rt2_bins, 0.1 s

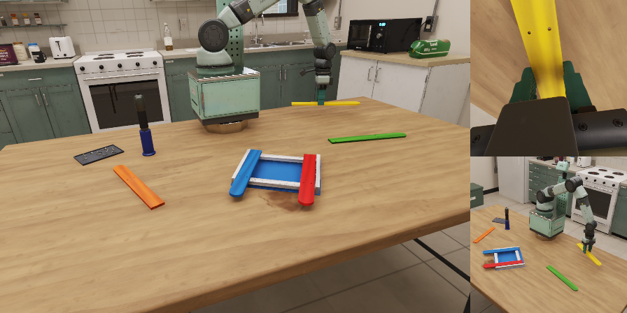R 40 456 71, 0 1 -100, 90 -44 0, 37. Camera 1168 -337 431, -86 28 -43, 32 95 -4

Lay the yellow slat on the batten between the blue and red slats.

0 140 115 128 128 128 117 181
